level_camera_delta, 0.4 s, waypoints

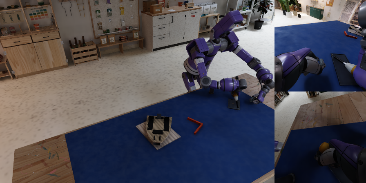R 807 1059 1531, -58 67 46, 81 54 25, 0, tips 36 63 103, 20 35 70, 6 34 69, -9 32 63. L 946 1069 1402, -60 74 29, 21 -20 96, 0, tips 35 -65 102, 21 -42 64, 5 -40 64, -10 -38 58. Base. Camera 1104, -3 54 84, 100 5 0

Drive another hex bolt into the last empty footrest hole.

R501499494500499499500t498502499i501508486m500511492r499509490 L500500500500500500500t500499500i500500501m500500500r500500501 B500500500
